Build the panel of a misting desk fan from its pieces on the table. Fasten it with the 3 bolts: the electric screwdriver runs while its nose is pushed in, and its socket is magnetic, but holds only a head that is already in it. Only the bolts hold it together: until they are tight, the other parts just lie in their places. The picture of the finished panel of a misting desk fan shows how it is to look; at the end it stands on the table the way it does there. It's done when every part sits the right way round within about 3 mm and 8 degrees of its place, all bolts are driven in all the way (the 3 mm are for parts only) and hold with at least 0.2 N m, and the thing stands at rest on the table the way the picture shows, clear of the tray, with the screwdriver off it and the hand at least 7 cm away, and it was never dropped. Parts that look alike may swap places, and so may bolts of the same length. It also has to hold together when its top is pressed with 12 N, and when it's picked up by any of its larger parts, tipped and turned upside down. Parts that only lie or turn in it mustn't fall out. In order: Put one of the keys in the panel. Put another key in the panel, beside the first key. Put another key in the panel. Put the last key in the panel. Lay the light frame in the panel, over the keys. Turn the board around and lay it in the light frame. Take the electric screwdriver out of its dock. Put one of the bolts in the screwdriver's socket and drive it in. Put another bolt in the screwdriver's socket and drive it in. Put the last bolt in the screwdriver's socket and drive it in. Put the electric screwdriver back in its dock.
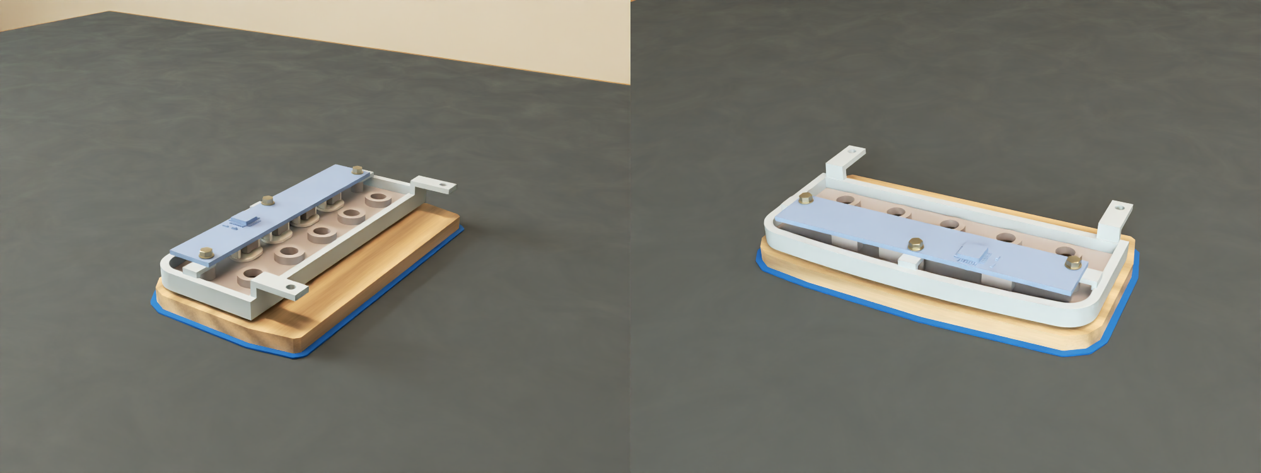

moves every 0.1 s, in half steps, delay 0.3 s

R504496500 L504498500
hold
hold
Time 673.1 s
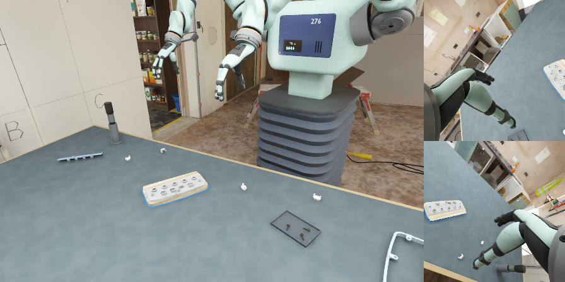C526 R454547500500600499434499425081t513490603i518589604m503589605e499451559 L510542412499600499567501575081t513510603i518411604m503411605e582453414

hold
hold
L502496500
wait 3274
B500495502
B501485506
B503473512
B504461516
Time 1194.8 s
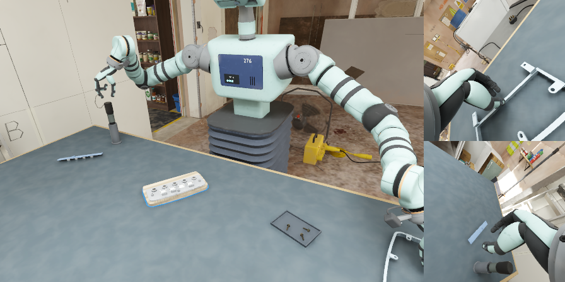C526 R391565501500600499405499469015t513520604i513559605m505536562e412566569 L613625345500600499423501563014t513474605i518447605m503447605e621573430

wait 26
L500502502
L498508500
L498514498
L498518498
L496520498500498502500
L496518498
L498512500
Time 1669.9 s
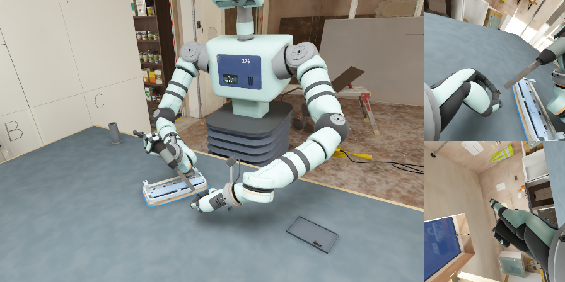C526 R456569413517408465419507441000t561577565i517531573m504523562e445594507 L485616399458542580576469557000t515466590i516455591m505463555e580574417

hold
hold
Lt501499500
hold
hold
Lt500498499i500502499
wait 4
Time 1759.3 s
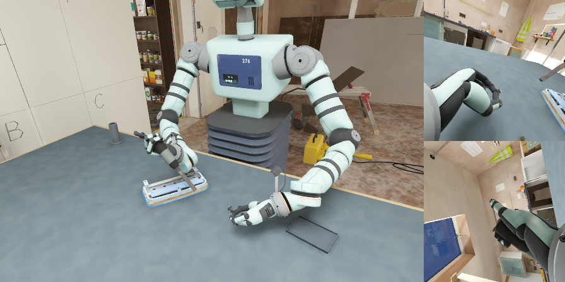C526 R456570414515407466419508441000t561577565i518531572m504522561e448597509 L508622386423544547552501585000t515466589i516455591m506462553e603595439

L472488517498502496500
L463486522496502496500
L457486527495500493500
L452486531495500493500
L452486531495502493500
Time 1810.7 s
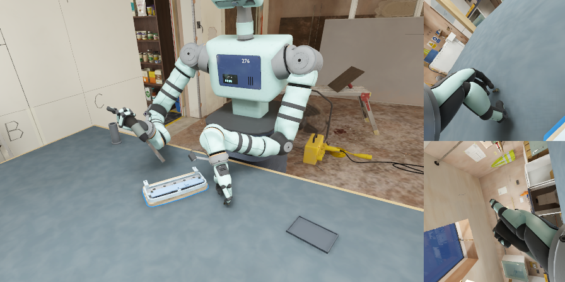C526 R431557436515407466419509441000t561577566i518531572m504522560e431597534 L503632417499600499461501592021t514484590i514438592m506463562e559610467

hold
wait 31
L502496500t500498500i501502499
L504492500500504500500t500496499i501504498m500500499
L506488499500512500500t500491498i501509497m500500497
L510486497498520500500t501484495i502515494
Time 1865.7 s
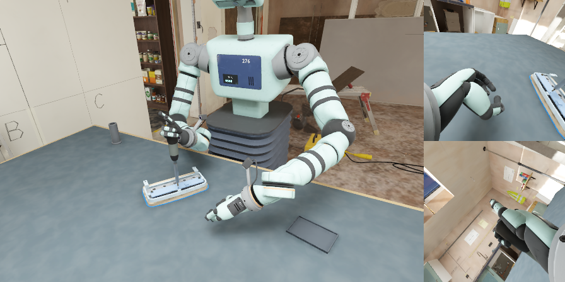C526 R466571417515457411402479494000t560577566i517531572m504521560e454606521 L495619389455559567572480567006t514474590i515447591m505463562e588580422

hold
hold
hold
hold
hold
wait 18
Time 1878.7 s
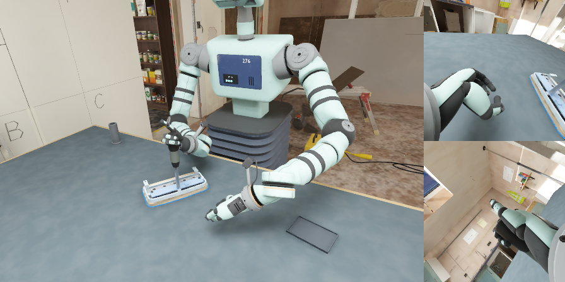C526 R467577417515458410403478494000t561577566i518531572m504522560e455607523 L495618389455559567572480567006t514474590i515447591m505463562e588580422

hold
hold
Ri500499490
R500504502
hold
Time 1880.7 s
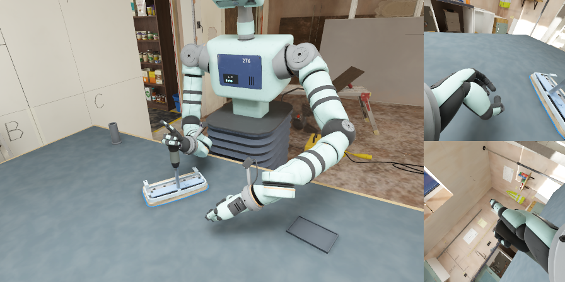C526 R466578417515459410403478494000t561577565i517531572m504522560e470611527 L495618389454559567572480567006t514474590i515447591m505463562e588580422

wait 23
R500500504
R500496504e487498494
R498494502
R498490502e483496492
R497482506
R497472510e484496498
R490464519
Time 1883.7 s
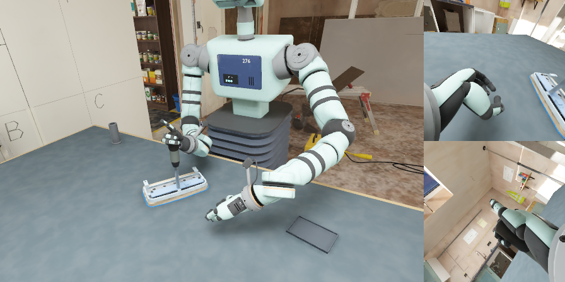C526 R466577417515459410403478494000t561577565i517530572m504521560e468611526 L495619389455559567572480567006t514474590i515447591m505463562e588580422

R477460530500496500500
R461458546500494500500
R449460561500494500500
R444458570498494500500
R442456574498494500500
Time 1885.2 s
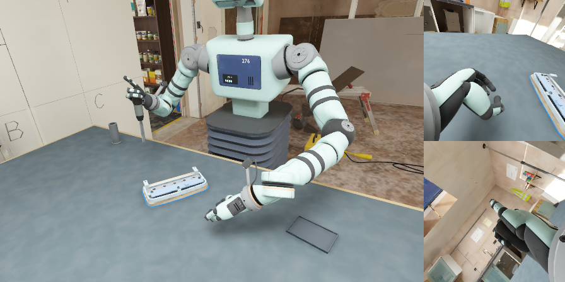C526 R432552460529458414405478479000t560577566i517530572m504521560e436599570 L495618389455559567572480567006t514474590i515447591m505463562e588580422

R433498577500494498500e493434578
R433498579498494500500
R435500579498494500500
R439502582498492500500
R439504580498492500500
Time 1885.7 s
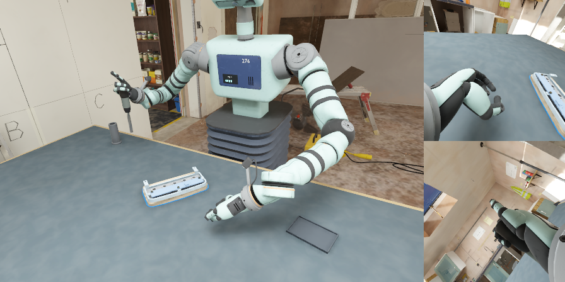C526 R414551481534458416406479472000t560577566i517530572m504521560e437585594 L495618389455559567572480567006t514474590i515447591m505463562e588580422

R439504580500492500500
R439500582500492500500
R439498580498492500500
R439500576498494500500
R444504570498494500500
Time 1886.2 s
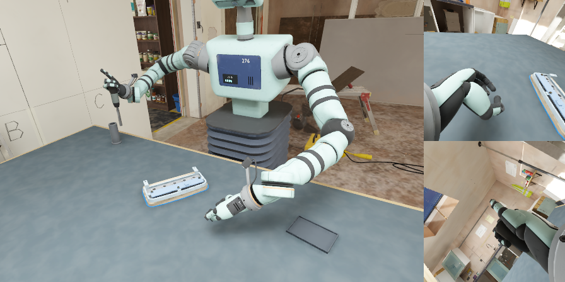C526 R397553503540458419409479465000t560577566i517530571m504521560e432555608 L495618389455559567572480567006t514474590i515447591m505463562e588580422

R455512559500494500500
R469516545
R483514526
R494510513500500502500
R501504506
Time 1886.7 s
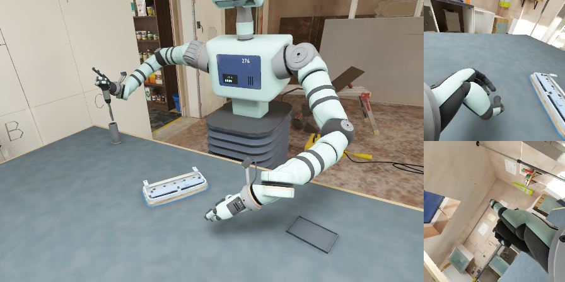C526 R382554523546458422411480459000t560577566i517530571m504521560e431546609 L495618389455559566572480567006t514474590i515447591m505463562e588580422

R504500502500500500500
hold
hold
hold
hold
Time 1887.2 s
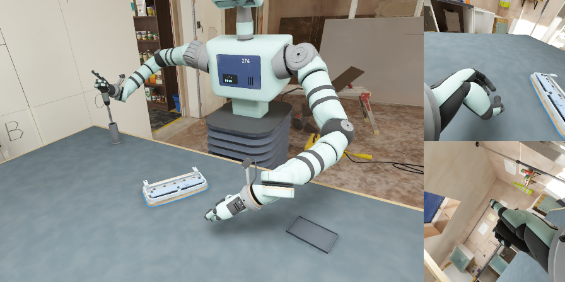C526 R379558526546458422411480458000t560577566i517530571m504521560e430548608 L495618389455559566572480567006t514474590i515447591m505463562e588580422

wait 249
R504496500 L506494499t500501500i500499500
R504502500502500502500 L513490495
R506510499 L525482493t500502500i500498500
R508520499502500502500 L540472488
R506532501 L550464483t500503500i500497500
R504542502 L555456480
R502550500 L557454480t499504500i499496500
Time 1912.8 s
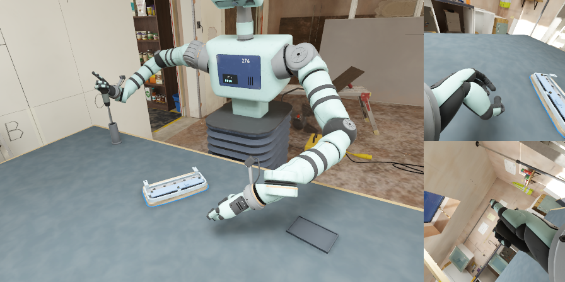C526 R379559526547458422411479458000t560577566i517530571m504521560e430549608 L498617388455559566572480567007t514475590i515446592m505463562e590579422

R500554500 L561454478
R502550500 L558456480t499504500i499497500
R504540498 L554458484
R504528500 L544466487t500502500i500498500
R504514500 L529478489
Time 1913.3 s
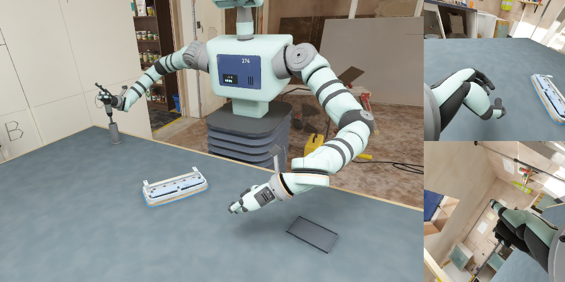C526 R380573526547458422412479458000t560577566i517530571m504521560e430559605 L512606382454560566571480567014t514479590i514442592m505463562e600573421

R504504500 L517488494
L508494499
hold
hold
hold
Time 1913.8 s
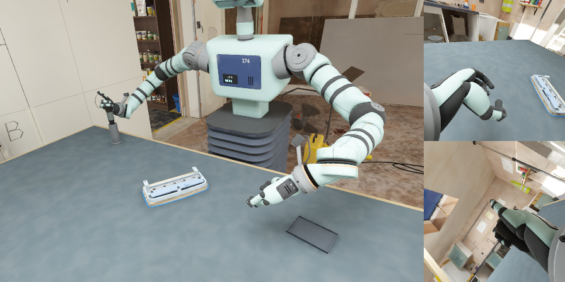C526 R380581526547459422412479458000t560577566i517530571m504521560e430565603 L522599378455559566572480567018t513482590i514439592m505463562e606568420

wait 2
R502496500
R502498500
R502500502
R504502502
R504504500
R502502500
R502502502i501500492m501504493
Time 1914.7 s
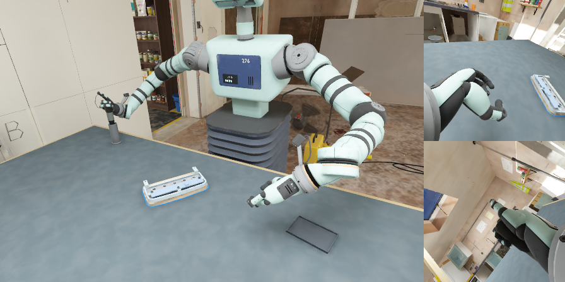C526 R380581526547459422412479458000t560577566i517530571m504521560e430565602 L522598378455559567572480567018t513482590i514439592m505463562e606568420

Ri501504494m501510500
R502498502i501511498m500521511
R502498500i501513498m500524511
Rt496502501i501514499m500525512
R504498498500500500500t495502501i501511497m501517506
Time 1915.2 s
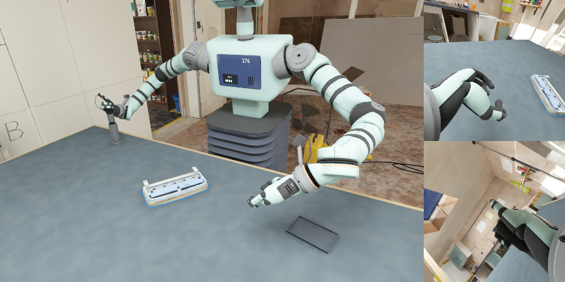C526 R380583526547459422412479458000t560578566i518532572m504523561e430566602 L522598378455559567572480567018t513482590i514439592m505463562e606568420

R506498499504500500500i501513500m501517508
R506496501510500499500t494503501i501512499m500509507
R506496503514500498500t495503500i501515502m500507509
R508496505518500498500t494503500i501513501m500502506
R509496507520500500500i501515503m500506507
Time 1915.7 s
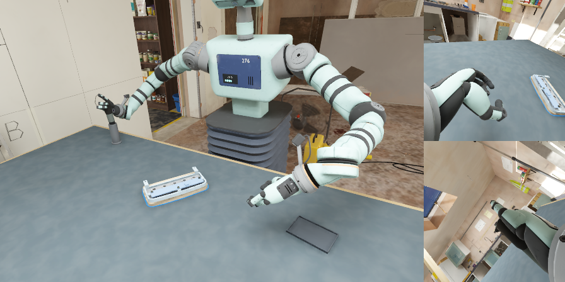C526 R380584527547463420412479458000t557578567i519548578m504553578e430565602 L522598378455559566572480567018t513482590i514439592m505463562e606568420

R509498509522500500500t499501500i501511504m500505505
R505494511522500498500t502499500i500504505m500509505
R503486508520500498500i499498505m500506503
R506474505514498500500t502499500i499497504m500506502
R506462503508498499500m500503501
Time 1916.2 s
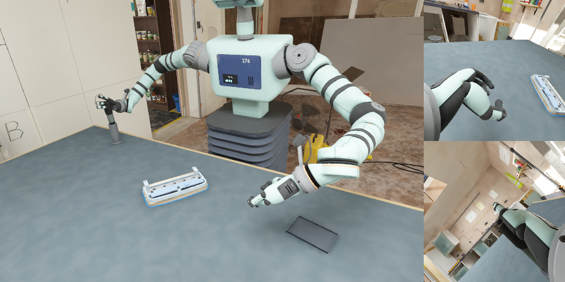C526 R381585528547479414412487455000t551582567i520569582m504563590e430554606 L522599378455559567572480567018t513482590i514439592m505463562e606568420

R504454502504500500500
R504452500
R504458500
R502470500
R502482500
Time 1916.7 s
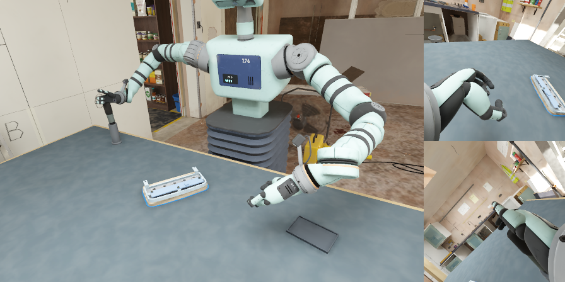C526 R382578529547489412412494454000t554580568i519568588m504570593e430540608 L522599378455559567572480567018t513482590i514439592m505463562e606568420

R502490502
hold
hold
hold
hold
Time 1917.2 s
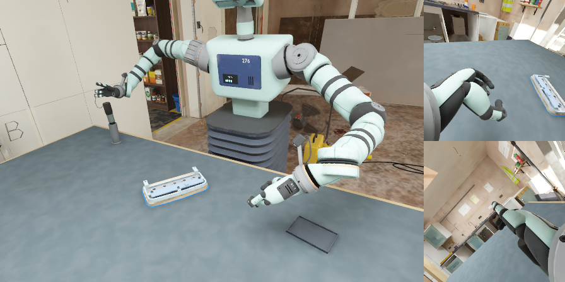C526 R382571529547489412412494454000t554580568i519568588m504571593e430535609 L522599378455559567572480567018t513482590i514439592m505463562e606568420

hold
hold
hold
hold
hold
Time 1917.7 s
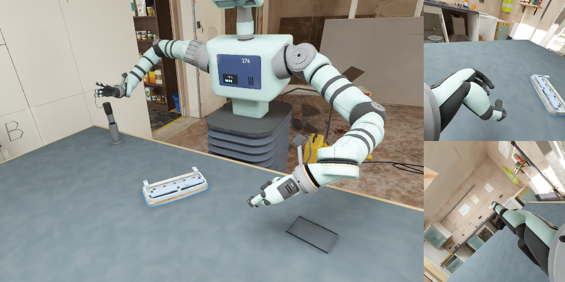C526 R382571529547489412412494453000t554580568i519568588m504571593e431535609 L522598378455559567572480567018t513482590i514439592m505463562e606568420

hold
hold
hold
hold
hold
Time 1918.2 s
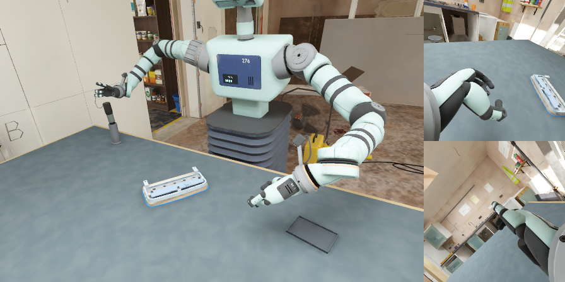C526 R382571529547489412412494453000t554580568i519568588m504571593e431535609 L522598378455559567572480567018t513482590i514439592m505463562e606568420

done
